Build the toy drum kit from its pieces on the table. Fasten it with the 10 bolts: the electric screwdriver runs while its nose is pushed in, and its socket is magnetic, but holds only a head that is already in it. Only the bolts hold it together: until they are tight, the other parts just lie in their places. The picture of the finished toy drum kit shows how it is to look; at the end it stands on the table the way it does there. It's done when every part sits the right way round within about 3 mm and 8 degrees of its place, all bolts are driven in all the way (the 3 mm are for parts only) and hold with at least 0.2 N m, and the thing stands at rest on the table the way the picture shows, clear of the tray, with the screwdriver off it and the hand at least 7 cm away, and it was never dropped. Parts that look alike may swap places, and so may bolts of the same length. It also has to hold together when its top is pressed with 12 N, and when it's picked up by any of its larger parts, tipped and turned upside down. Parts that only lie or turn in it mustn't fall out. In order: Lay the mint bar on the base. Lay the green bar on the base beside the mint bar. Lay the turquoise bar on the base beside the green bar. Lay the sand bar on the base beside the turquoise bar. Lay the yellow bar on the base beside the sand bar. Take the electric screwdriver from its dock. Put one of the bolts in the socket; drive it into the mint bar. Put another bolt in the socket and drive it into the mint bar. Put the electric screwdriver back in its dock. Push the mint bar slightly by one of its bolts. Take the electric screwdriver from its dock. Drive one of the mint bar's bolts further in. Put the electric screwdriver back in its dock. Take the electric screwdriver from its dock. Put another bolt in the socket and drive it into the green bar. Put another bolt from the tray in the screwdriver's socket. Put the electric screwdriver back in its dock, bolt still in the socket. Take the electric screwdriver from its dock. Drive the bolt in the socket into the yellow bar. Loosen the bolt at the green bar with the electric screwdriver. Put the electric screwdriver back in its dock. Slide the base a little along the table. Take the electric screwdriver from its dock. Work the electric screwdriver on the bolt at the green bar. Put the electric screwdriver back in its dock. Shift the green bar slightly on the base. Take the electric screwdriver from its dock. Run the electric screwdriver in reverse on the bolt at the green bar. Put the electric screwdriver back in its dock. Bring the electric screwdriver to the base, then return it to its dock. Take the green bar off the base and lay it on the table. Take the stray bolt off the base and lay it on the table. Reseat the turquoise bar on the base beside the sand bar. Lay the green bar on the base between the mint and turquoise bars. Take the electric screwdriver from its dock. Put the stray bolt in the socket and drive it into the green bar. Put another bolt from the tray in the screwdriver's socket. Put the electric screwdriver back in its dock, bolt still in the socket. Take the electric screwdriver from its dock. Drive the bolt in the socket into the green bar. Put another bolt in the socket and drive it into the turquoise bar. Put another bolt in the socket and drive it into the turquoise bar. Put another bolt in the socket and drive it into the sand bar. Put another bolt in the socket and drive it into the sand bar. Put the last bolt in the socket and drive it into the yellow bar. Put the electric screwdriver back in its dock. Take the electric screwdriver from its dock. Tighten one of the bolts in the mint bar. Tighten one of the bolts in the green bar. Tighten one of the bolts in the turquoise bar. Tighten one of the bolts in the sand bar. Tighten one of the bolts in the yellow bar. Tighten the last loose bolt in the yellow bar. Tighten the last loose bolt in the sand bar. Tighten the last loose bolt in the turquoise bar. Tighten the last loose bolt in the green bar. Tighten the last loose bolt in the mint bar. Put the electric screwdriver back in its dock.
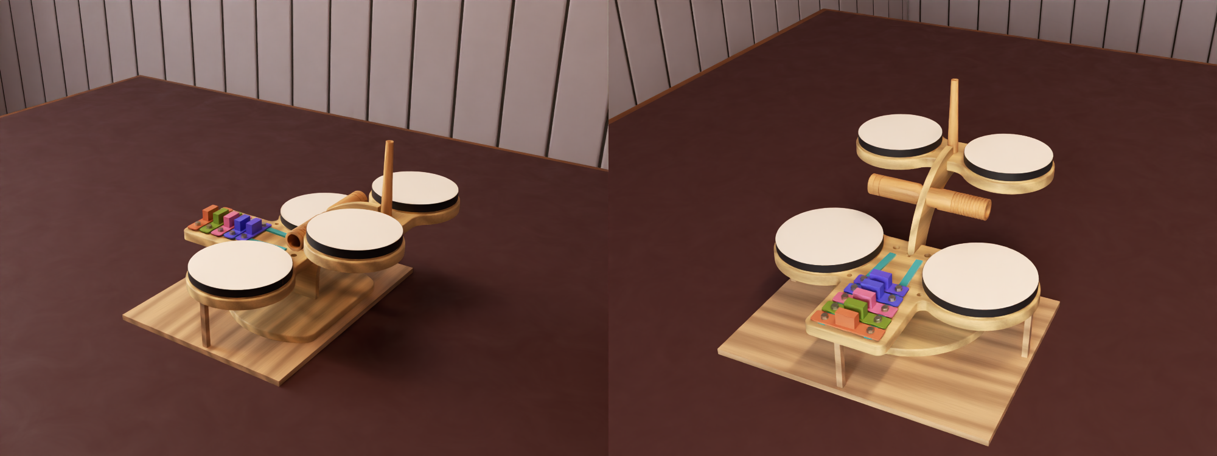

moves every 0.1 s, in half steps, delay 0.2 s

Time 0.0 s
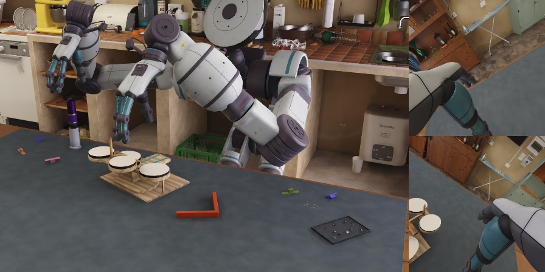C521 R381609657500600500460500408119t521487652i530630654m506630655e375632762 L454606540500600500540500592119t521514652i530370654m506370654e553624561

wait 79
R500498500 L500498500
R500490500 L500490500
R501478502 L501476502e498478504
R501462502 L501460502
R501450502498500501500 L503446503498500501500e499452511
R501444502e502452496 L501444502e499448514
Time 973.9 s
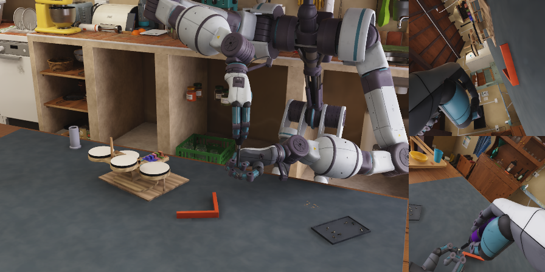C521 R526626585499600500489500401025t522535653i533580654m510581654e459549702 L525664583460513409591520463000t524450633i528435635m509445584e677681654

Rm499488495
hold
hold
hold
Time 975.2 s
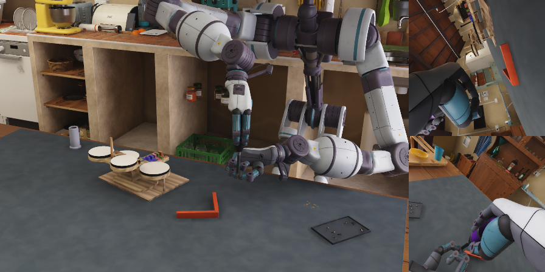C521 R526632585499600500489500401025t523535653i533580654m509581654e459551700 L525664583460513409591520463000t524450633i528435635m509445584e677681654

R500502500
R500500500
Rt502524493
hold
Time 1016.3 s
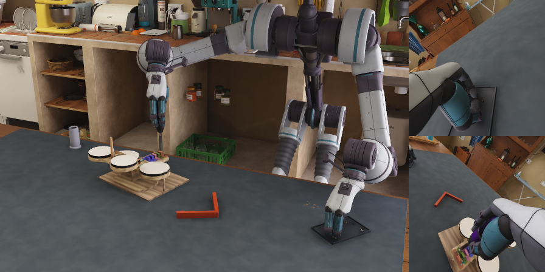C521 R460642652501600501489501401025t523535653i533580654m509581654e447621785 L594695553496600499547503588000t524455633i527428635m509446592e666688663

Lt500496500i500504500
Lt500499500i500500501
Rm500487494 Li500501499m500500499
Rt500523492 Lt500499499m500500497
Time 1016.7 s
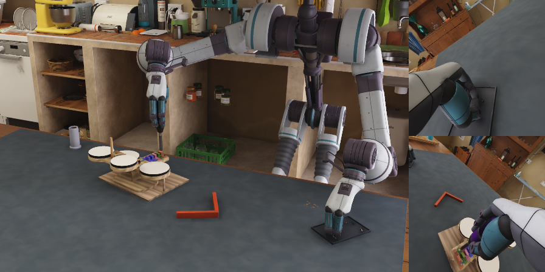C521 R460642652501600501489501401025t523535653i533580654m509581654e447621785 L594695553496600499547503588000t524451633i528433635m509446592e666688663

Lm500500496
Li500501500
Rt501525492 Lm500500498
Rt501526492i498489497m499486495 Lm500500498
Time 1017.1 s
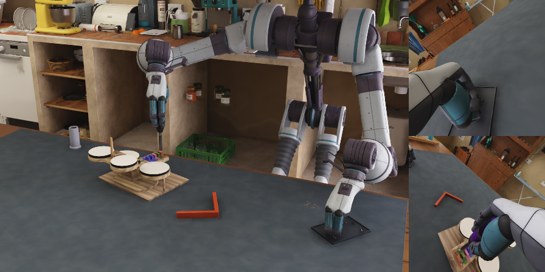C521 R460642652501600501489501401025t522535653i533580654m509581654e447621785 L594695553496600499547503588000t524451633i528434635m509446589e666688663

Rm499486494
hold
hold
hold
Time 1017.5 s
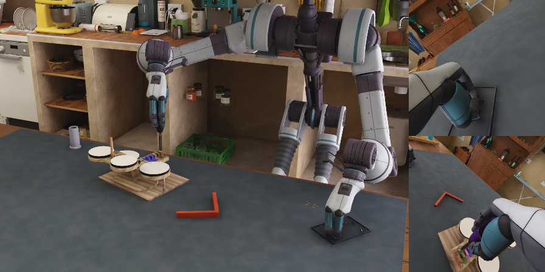C521 R460642652501600501489501401025t522535653i533580654m509581654e447621785 L594695553496600499547503588000t524451632i528434635m509446587e666688663

Rt501525492
hold
hold
Li500501500
Lm500500499
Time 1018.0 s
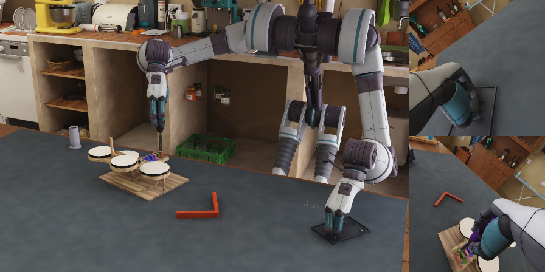C521 R460642652501600501489501401025t522535653i533580654m509581654e447621785 L594695553496600499547503588000t524451632i528434635m509446587e666688663

L501498502t500499500m500500498
L501494502
L500488500i500501499
L499488498i500502499m500500499
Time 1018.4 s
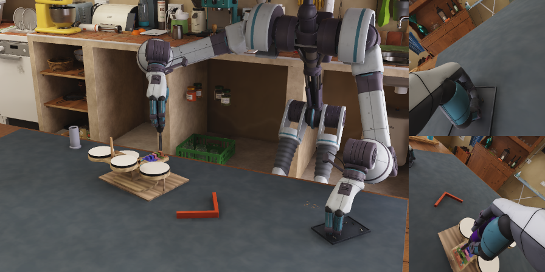C521 R460642652501600501489502401025t522535653i533580654m509581654e447621785 L594695553496600499547502588000t524450633i528434635m509446585e666688663

L499490498
L500494500500502500500
Lt500498499
hold
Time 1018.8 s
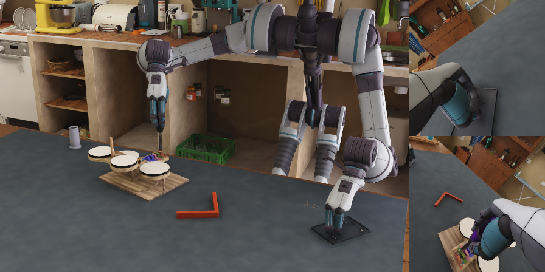C521 R460642652501600501489501401025t522535653i533580654m509581654e447621785 L594693553496600499547503588000t524450633i528434635m509446584e666687662

hold
hold
hold
hold
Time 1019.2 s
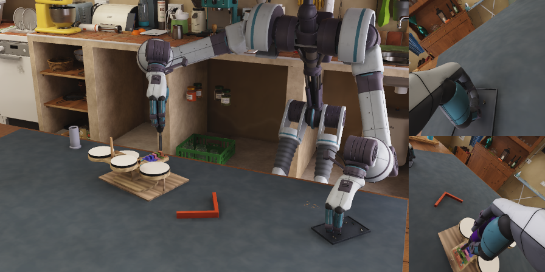C521 R460642652501600501489501401025t522535653i533580654m509581654e447621785 L594693553496600499548503588000t524450633i528434635m509446584e666687662

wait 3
Lt501498499
L498498501499500498500
L495494503496502498500
L490490506495506496500
L485488507494508494500
L481486507493510493500
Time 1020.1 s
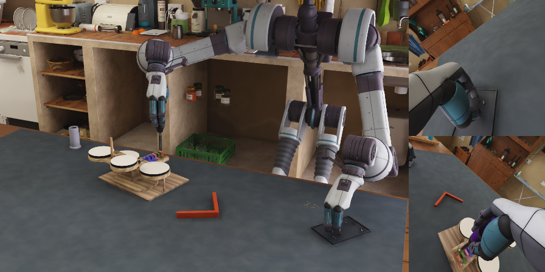C521 R460642652501600501489502401025t522535653i533580654m509581654e447621785 L593692554498600497549504587000t524450633i528434635m509446584e666687661

L476484510492512491500
L471482513489514490500
L467478516487514487500
Rt502525492 L465474519484516486500
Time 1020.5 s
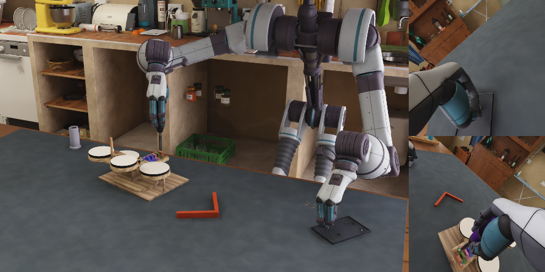C521 R460642651501600501489502401025t522535653i533580654m509581654e447621785 L588689555504600491557506582000t524450633i528434635m509446584e666686660

L462472522484520486500
L460470523482522486500
Rm500487495 L458466524479524485500
L455466526478524483500
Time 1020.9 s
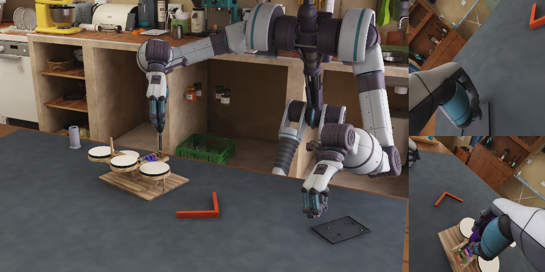C521 R460642652501600501489502401025t522535653i533580654m509581654e447621785 L581683559512597478568508573000t524450633i528434635m509446584e666685657

L452466525476524484500
L453466527477526486500
R504496495 L455468526475526487500
R513492490 L454470524475524490500
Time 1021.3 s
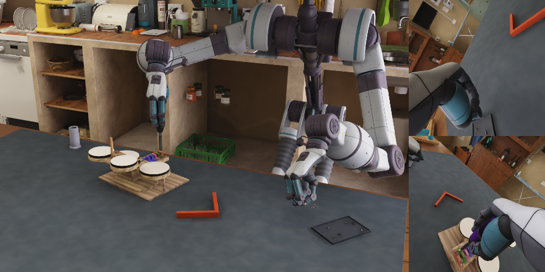C521 R460642652501600501489502401025t522535653i533580654m509581654e447621785 L571675564517590459581511558000t524450633i528434635m509446584e666683653

R525484475 L451474523475524490500
R538478462 L452478525473526491500
R552470444 L454482524472526494500
R565464431 L459486521474524495500
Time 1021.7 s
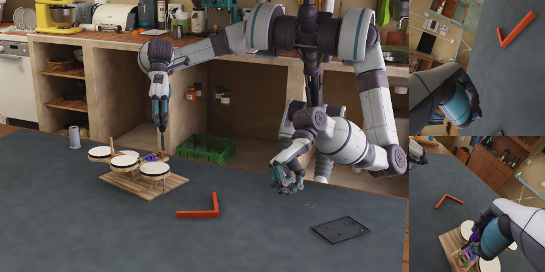C521 R465639646502600501489502401025t522535653i533580654m509581654e447624777 L560669569515577438592513538000t524450633i528435635m509446584e667681651

R573458424 L461486520475522497500
R574456421 L459488521473524498500
R575456423498500501500 L457492522471526499500
R576456425 L456498525472526501500
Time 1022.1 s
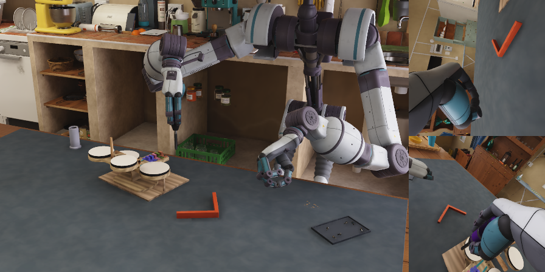C521 R478632632501600502489502401025t522535653i533580654m509581654e449631753 L551666572507565424596516522000t524450633i528435635m509446584e669681651

R577456426 L458500524473526502500
R579458427498500501500 L458500524472526504500
R579460427 L458502524473526505500
R578460425t501524493 L457504522473526505500
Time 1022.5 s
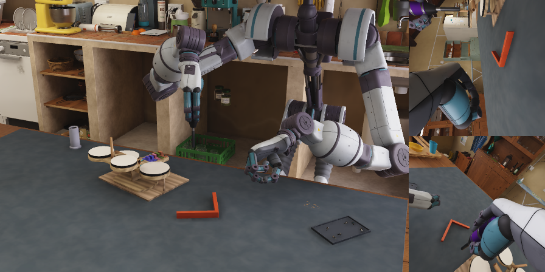C521 R494623616501600501489501401025t522535653i533580654m509581654e455631728 L542664576492548413598518501000t524450633i528435635m509446584e673681652

R574464426498500501500 L461504520475524506500
R574476426 L466506514475522506500
R568488432i498490497 L471508513480520505500
R561496439498500501500 L474504511483518506500
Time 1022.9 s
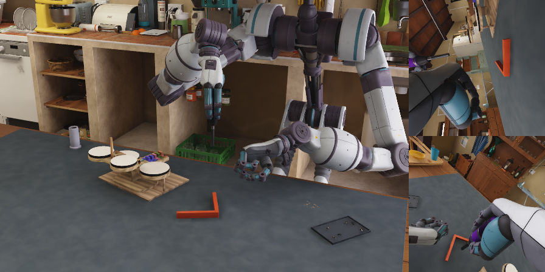C521 R512617598501600501489501401025t522535653i533580654m509581654e463628705 L532664581474529408596520479000t524450633i528435635m509446584e676681653

R551506449 L479502511485514507500
R545520458t502523493 L482502509486512504500
R535532469 L485502509488512503500
R526538477 L487502506490510504500
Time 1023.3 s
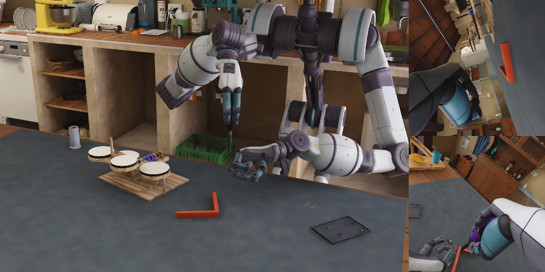C521 R521618589500600501489501401025t522535653i533580654m509581654e471628694 L527664583465519408593520469000t524450633i528435635m509446584e677681654

R516534483498500501500 L492502505495506503500
R511522491 L493498504497504502500
R505510497
hold
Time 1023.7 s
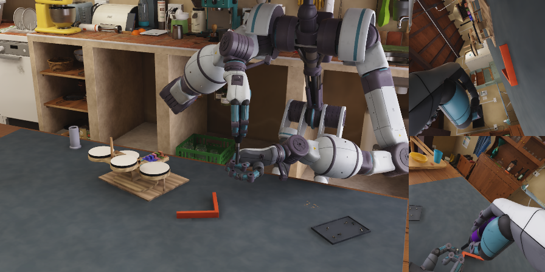C521 R525625585500600500489500401025t523535653i533580654m509581654e474631692 L525664584460514409591520463000t524450633i528435635m509446584e677681654

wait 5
Rt501524493
hold
hold
Rm500488495
Rt501523493
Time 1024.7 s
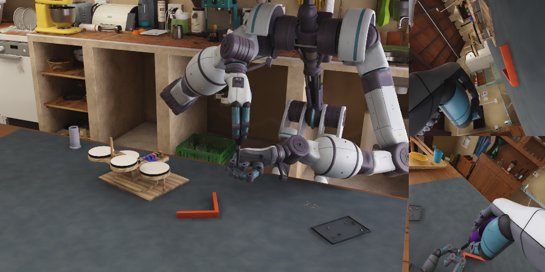C521 R525626585500600500489500401025t523535653i533580654m509581654e475632692 L525664584460514409591520463000t524450633i528435635m509446584e677681654

hold
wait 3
R500502500
R501510502
R501518502 Lt500498499
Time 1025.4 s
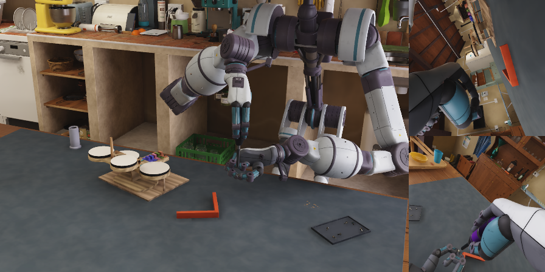C521 R525626585500600500489500401025t523535653i533580654m510581654e475632692 L525664584460514409591520463000t524450633i528435635m509446584e677681654

R503524501
R504524500
R503520501
R501514502 L500498500
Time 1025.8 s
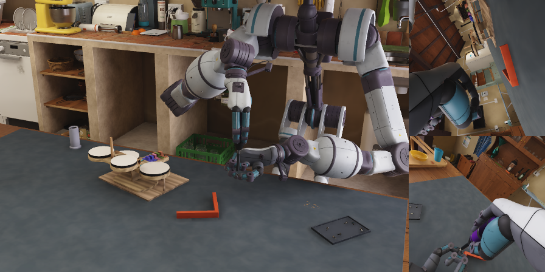C521 R526631585500600500489500401025t523535653i533580654m510581654e475635694 L525664584460514409591520463000t524450633i528435635m509446584e677681654

R499510503e495500508
R501506502
R503504501
hold
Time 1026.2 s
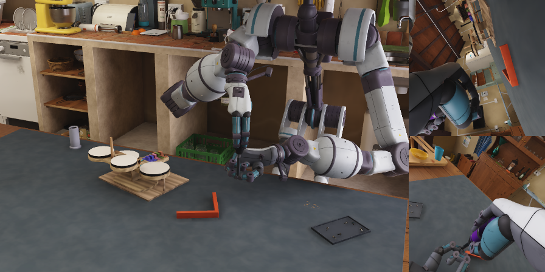C521 R526634585500600500489500401025t523535653i533580654m510581654e474635695 L525664584460514409591520463000t524451633i528435635m509446584e677681654

R502502499
hold
hold
hold
hold
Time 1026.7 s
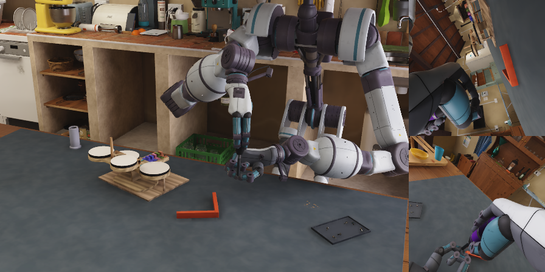C521 R526634585500600500489500401025t523535653i533580654m510581654e475635695 L525664584460513409591520463000t525451633i528435635m509446584e677681654

hold
Li500501500
Lt499497498i500502499m500500499
hold
Lm500500498
hold
Rm499488496
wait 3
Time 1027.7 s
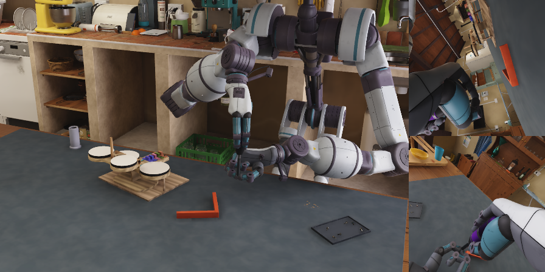C521 R526634585500600500489500401025t523535653i533580654m509581654e475635695 L525664584460513409591520463000t525451633i528435635m509446582e677681654

R501500502
R500492500
R498486501
R501488502
R502494503i499491497
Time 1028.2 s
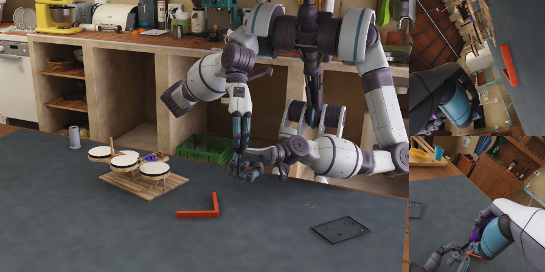C521 R526633585500600500489500401025t523535653i533580654m509581654e475635695 L525664584460513409591520463000t524451633i528435635m509446582e677681654

R503500501
R500502500
R501504497 L498502501
R500504500i498490497 L500500500
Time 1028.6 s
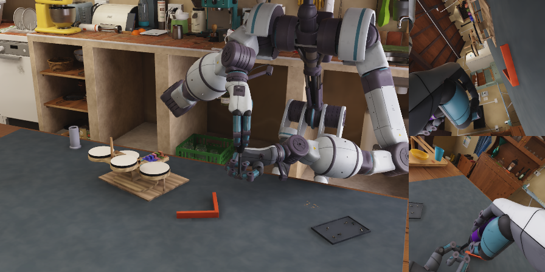C521 R527633585500600500489500401025t523535653i533580654m509581654e475635695 L525664584460513409591520463000t524450633i528435635m509446582e677681654

R500504500
R500506500 L502498499
R500508500
R501510502t501524492 L500496500499500498500
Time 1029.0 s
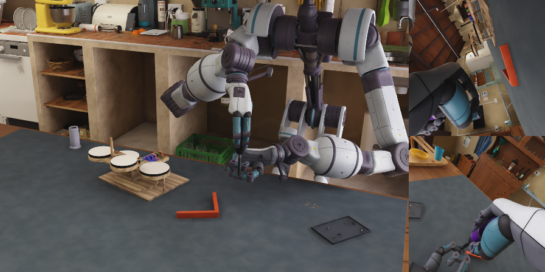C521 R526634585500600500489500401025t523535653i533580654m509581654e475635695 L525665584460514409591520463000t524451633i528435635m509446582e677681654

R501510502 L500496500497500495500
Rm500487495 L502494499495500492500
Rt501524492 L502494499493500485500t499496498
Rt501525492i499489497 L502492499493500481500
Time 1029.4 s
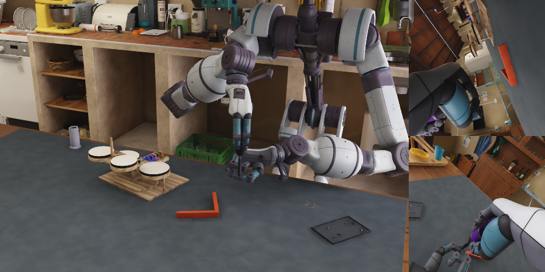C521 R527635585500600500489500401025t523536653i533580654m509581654e475636695 L525665584460513409591517463000t525451633i528435635m509446582e678679652

Rm499487495 L500494500492500479500
L500496500495500484500
L500496500503500501500t499498499
L498496501509502518500
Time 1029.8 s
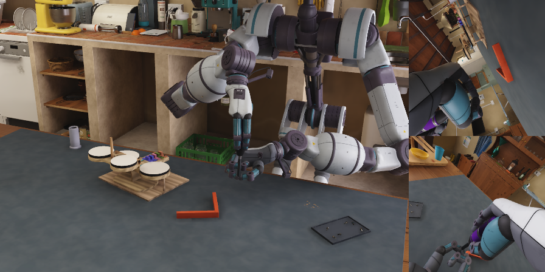C521 R527635585500600500489500401024t523536653i534580654m509581654e475636696 L525664583462513408593503462000t526450633i528435634m509446582e679673644

L498496501511502526500
L501496502512500528500
L501496502510498524500
R501502502 L501498502506498517500
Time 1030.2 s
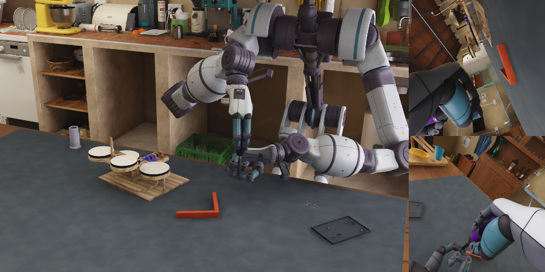C521 R527635585500600500489500401024t523536653i534580654m509581654e475636696 L525664583459514410590522463000t526450633i528435635m509446582e678680652

R501498502 L500498500500500504500
R501494502 L500498500496500493500
R500492500 L502498499495500489500i500502499
R501492502 L502502499496500490500
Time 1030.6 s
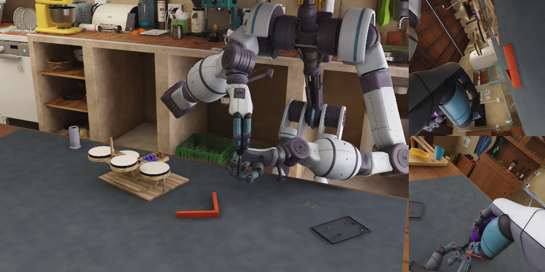C521 R527634585500600500489500401024t523536653i534580654m509581654e475636695 L524664583459513410589525463000t526450633i528435635m509446582e676682656

R499490503 L502502499499500494500t499497499
R499488503t501524492
R498484501i498490497
R500480500
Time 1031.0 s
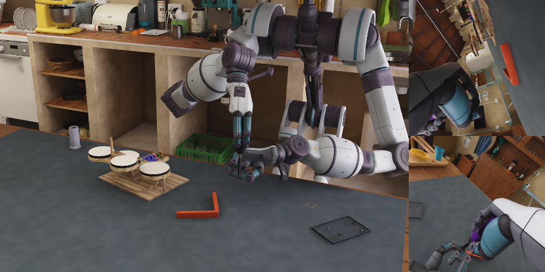C521 R527633585500600500489500401025t523535653i534580654m509581654e475635695 L525664583460513409591520463000t524450633i528435635m509446582e678680653

R500474500
R500470500 Lt500497498i500503499m500499499
R500474500 Lm500499498
R498480501 Lm500499497
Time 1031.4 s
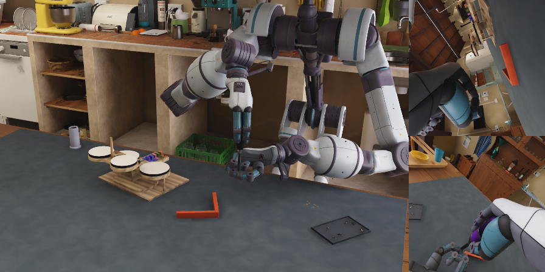C521 R527628585500600500489500401025t523536653i533580654m509581654e475633693 L525664583460513409591520463000t524449633i528436634m509445582e678680653

hold
hold
Lt501496498
hold
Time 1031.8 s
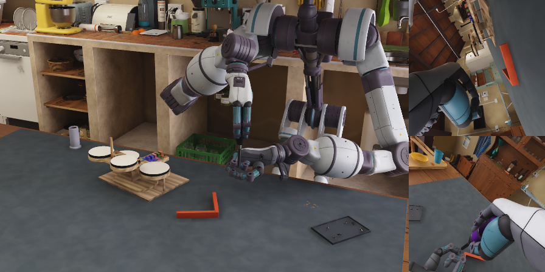C521 R526626585500600500489500401025t523536653i533580654m509581654e475632692 L525664583460513409591520463000t524450633i528436635m509444579e678680653

hold
hold
Lm500500501
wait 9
R499490503
R494482506t500524492
R485470514
R475460525
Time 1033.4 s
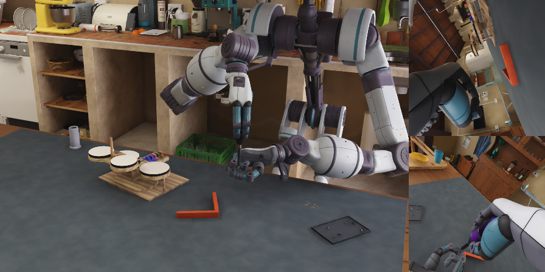C521 R525624586500600500489500401025t522536653i533580654m509581654e474631692 L525664583460513409591520463000t524450633i528436635m509444580e678680653

R465458538
R454464552t501524492e462484540
R440478563 L500500500500498500500t500498498i500501499m500501502
R429488572 L503498501502496499500t500501499i500497500m500501506
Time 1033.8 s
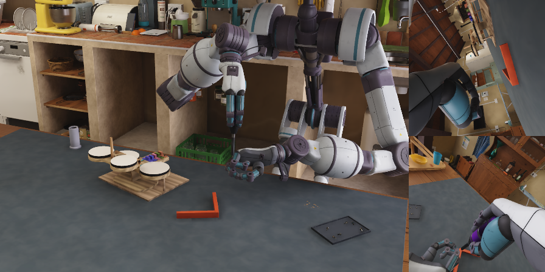C521 R519617593500600500489500401025t522536653i533580654m509581654e469628697 L525664583460513409591520463000t524450633i528436635m509444580e678680653

R426502574501500497500 L516498495510488496500t500505500i499493501m499499509
R431510571 L532494487518478496500i499493501m499500508
R436520568 L550494478529462494500t500504501m500500507
R436524568 L566494470537450491500m500501504e458526526
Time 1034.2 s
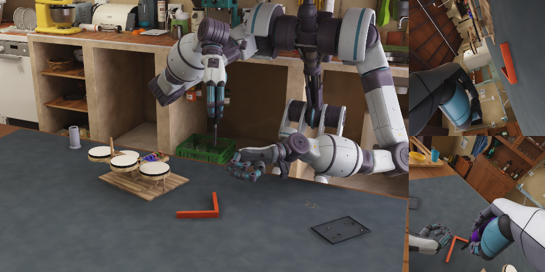C521 R504617608501600499489499401025t522536653i533580654m509581654e459630715 L528664582467520408594521471000t524453633i527430635m508445589e677681654

R435524566 L577494464545442493500
R436522563 L582496461547440497500
R437524558 L583498460548438501500
R436528556 L582500458548438505500
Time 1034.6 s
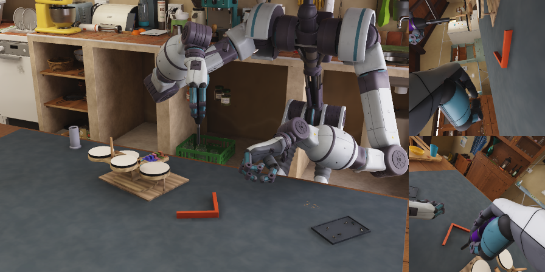C521 R491622622501600499489499401024t522536653i533580654m509581654e453632734 L545664575502548413597519513000t524455633i527428635m508446593e667686659

R436528556e480488600 L582506458548438513500
R435526562502500499500 L584514457547438518500e448494485
R437524565 L590522456543438523500e474488476
R441526565 L596528450540438527500e484492482
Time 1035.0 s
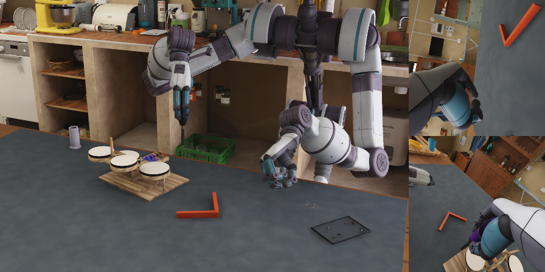C521 R476629636501600500489500401024t522536653i533580654m509581654e449630755 L566668566530579446577514562000t524455633i527428635m508446593e653687661

R440526563 L595532453536438532500e502492487
R436528561 L596538457530440533500
R439528557 L596546461525442536500e511508517
R447528554 L593556464520444539500e529510520
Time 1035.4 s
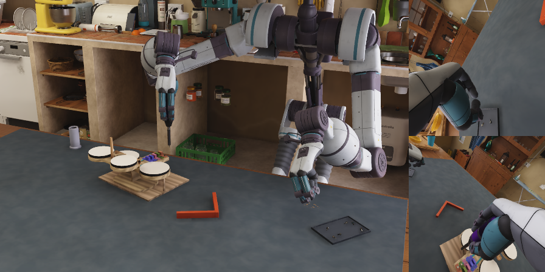C521 R465635647501600500489500401024t522536653i533580654m509581654e447624777 L583675559526593476546510588000t524455633i527428635m508446593e653686659

R456522546 L587552462514446538500
R462518538 L579546465511452533500e508514528
R471512525 L560534475509464525500
R482508516 L537524484503476517500e514506510
